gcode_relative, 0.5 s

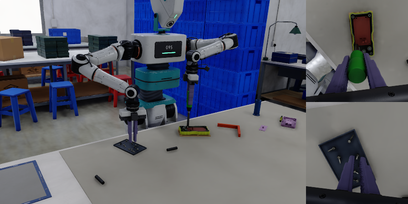R 334 -358 795, 0 0 -100, 28 96 0, 13. L 349 9 946, 0 -1 -100, 88 -47 0, 32. Base. Camera 1413 -984 1401, -78 54 -31, 56 83 3

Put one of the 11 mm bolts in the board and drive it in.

T1 G91 G1 X0.0 Y0.0 Z0.0 A0.0 B0.0 C0.0 S12.3
T2 G91 G1 X-0.2 Y0.3 Z-2.5 A0.0 B0.0 C0.0 S0.1
